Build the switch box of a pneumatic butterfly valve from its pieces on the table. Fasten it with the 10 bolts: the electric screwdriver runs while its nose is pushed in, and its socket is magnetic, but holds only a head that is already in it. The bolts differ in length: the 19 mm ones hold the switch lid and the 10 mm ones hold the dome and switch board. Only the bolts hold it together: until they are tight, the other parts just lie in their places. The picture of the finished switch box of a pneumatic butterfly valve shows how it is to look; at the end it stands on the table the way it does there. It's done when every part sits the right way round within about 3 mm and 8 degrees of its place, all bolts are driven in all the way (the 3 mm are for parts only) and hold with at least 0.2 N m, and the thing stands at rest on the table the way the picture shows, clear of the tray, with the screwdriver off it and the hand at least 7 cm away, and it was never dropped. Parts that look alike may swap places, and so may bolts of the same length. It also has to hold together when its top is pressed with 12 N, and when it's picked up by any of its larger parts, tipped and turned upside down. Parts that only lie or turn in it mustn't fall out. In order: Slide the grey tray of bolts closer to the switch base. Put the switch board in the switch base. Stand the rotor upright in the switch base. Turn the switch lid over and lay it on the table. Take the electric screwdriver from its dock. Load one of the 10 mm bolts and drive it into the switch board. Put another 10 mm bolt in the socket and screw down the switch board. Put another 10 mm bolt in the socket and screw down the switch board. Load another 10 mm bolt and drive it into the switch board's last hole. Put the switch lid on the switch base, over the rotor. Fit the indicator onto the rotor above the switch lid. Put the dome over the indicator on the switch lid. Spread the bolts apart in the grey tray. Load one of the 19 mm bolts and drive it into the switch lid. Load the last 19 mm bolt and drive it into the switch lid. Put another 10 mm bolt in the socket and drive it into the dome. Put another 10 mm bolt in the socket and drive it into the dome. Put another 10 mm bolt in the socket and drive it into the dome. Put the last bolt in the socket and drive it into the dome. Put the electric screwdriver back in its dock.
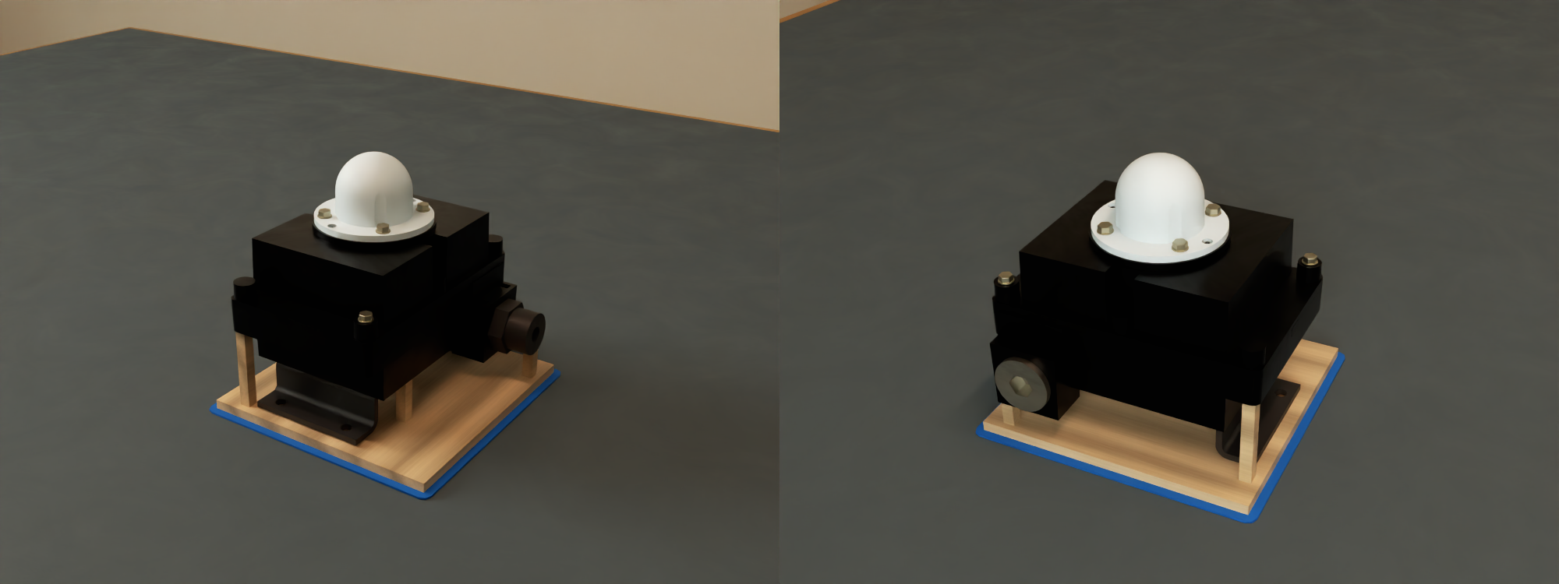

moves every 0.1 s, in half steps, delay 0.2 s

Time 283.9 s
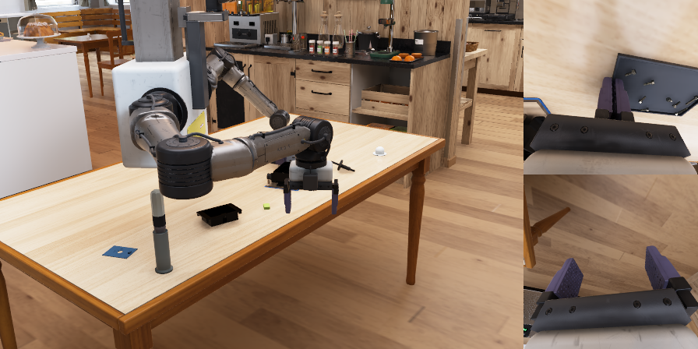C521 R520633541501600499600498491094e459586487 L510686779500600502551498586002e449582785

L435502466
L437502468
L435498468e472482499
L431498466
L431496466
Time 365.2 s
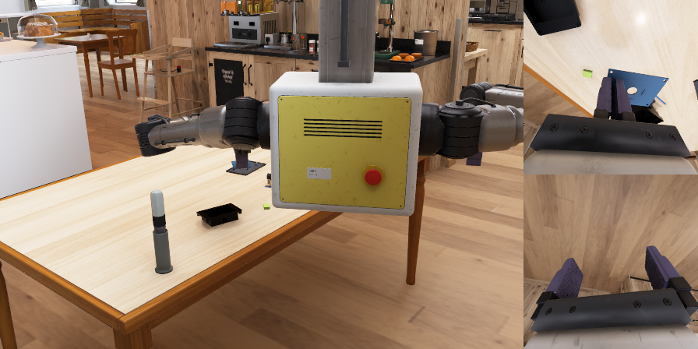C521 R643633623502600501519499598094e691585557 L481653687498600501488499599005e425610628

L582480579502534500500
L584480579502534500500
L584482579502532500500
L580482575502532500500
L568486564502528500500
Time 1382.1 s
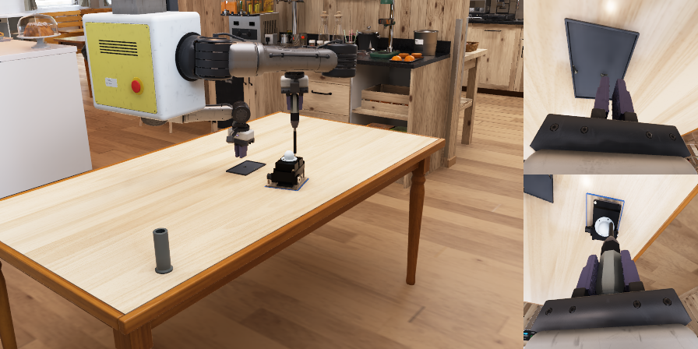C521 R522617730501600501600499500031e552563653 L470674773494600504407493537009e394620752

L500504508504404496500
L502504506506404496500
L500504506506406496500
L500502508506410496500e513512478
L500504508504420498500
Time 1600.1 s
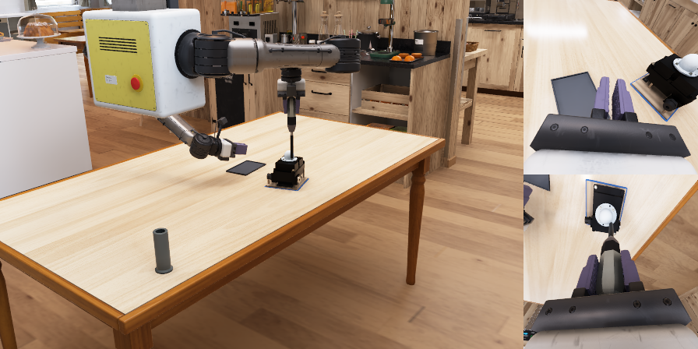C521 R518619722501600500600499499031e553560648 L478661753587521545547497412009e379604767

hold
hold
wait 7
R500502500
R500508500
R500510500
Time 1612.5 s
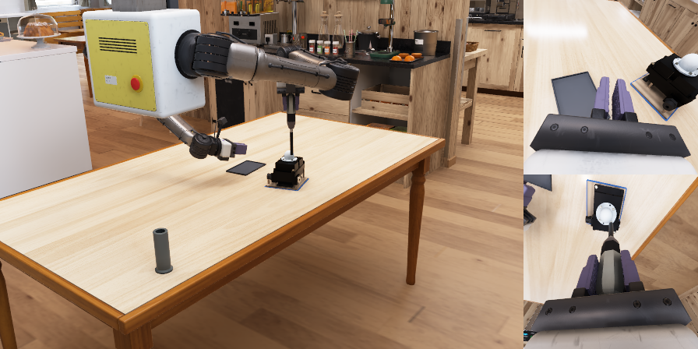C521 R518614722502600501600498499031e551576646 L478661753587521545547497412009e379604768

R500488500
hold
hold
hold
hold
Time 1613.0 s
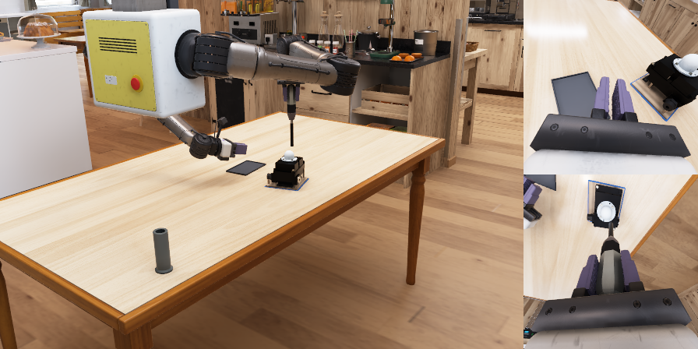C521 R518607722502600501600498499031e552573647 L478661753587521545547497412009e379604768

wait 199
L498498502
L492490506498500506500
L480480509494500512500
L459462519489500522500
L439450526485500532500
L431438532481500537500e447394546
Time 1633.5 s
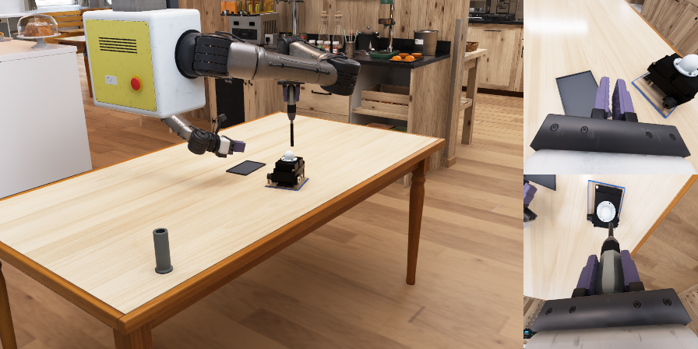C521 R518607722502600501600498499031e552573647 L474657754585529544547497412009e374598771

L429434532479500539500
L427430532479500539500
L425432532479500539500
L423432532479500541500
L423432532479500541500e442390502
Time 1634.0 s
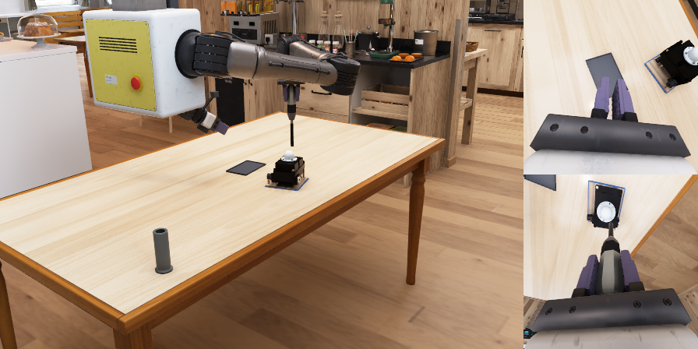C521 R518608722502600501600498499031e552573647 L457642761571559537548498412009e363576780

Re500498500 L425432534479498541500e430416490
L423434532479498541500e426436484
Re500492500 L423430530479500541500e437436480
L423434532479500541500e441454478
L421432530477500541500
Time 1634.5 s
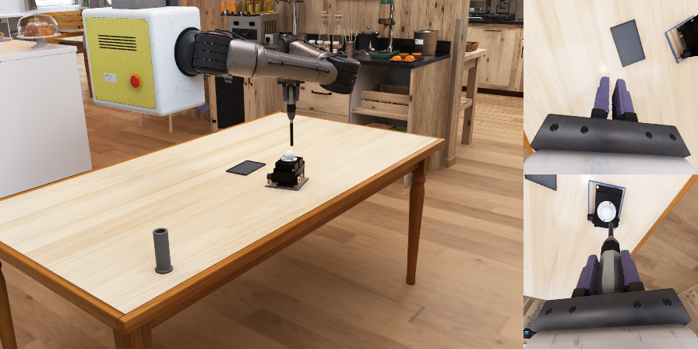C521 R518607722502600501600498499031e552572647 L436623770542588523549499413009e344548779

L421424528477500539500
L425428530479500539500
L431434526481500535500
L447452518485500528500
L466470513491500520500
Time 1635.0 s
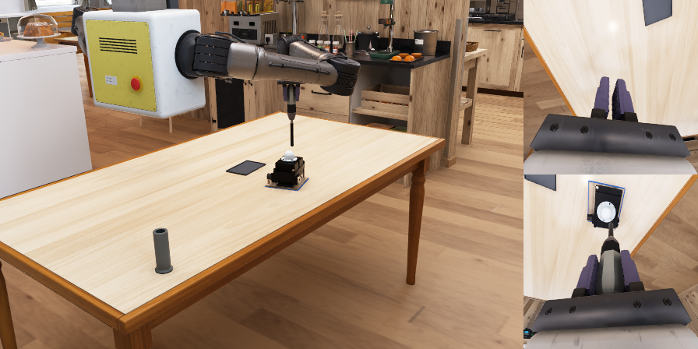C521 R518607722502600501600498499031e552573647 L418607776513599507549499413009e333540774

L484486507496500510500
hold
hold
L500500502
hold
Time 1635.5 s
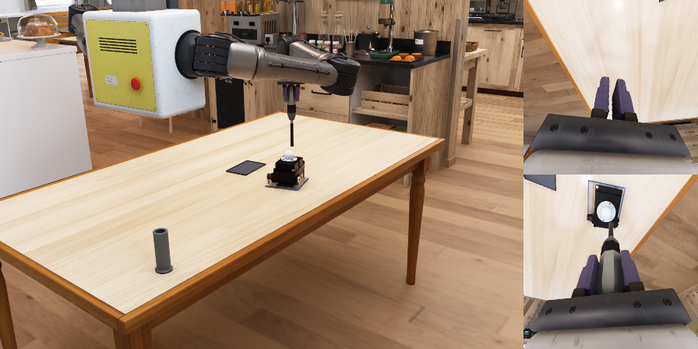C521 R518608722502600501600498499031e552573647 L412602778503600501549499413009e331538772

hold
B500499501
B500497505
B500493511
B500489518
B499485524
B498482530
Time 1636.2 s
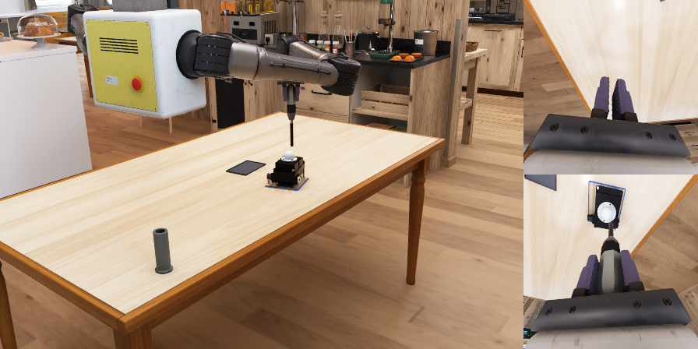C521 R518608723502600501600498500031e553573648 L411602778503600501550500413009e330538771

B498478535
B497474540
B495469545
B494465550
B492460556
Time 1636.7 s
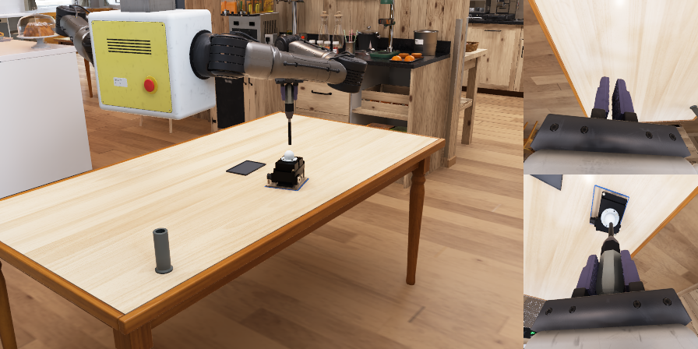C521 R516607728502600501599498511031e559573657 L404602771503600501559500419009e325538754

B489457560
B486453564
B482449567
B478446571
B474443575
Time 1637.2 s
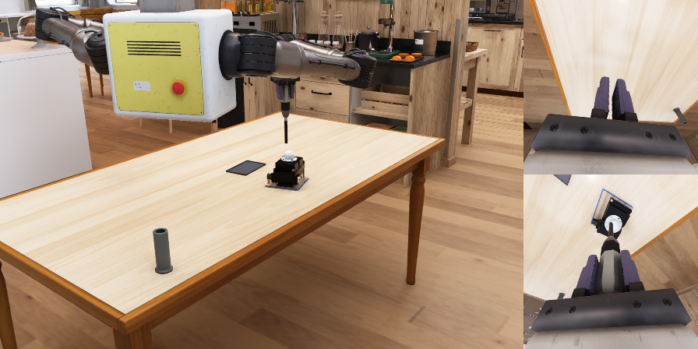C521 R513608732501600501595498531031e569573671 L394602751502600502574499433009e319538719

B470441578
B464439580
B459439582
B454439584
B450441584
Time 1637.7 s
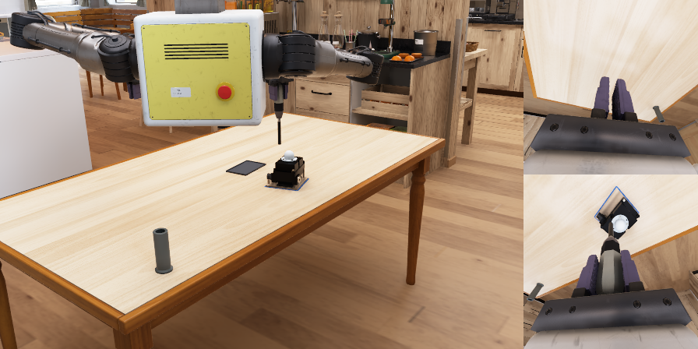C521 R506607726501600502582498557031e577573685 L386602710502600502591500458009e326538651

B446443585
B442446586
B438450586
B436455585
B435459584
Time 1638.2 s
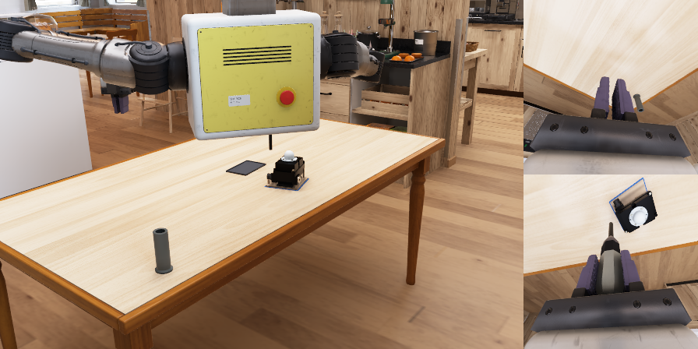C521 R498607710500600502563498577031e578573688 L388602661501600503599499484009e342538594

B434464583
B434469581
B435474579
B438479576
B441484574
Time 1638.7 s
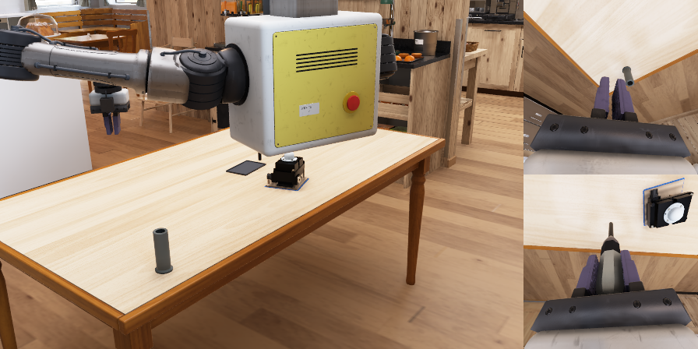C521 R488608677500600502535498594031e570573681 L399602596500600503599499516009e381538512

B444488570
B448492567
B452495562
B456497558
B460499554
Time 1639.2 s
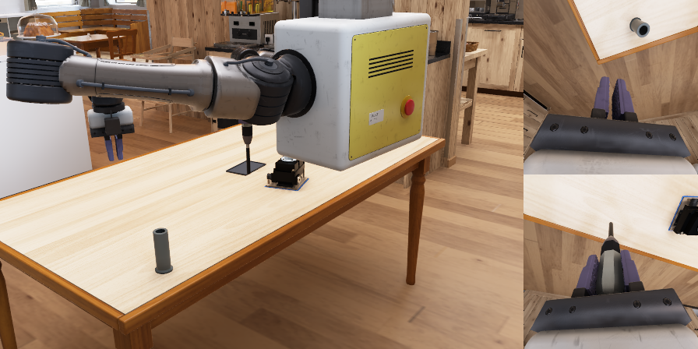C521 R481608647499600502513498599031e560573672 L413602548499600503592499538009e410538467

B465501549
B470502544
B475502538
B479502533
B483503527
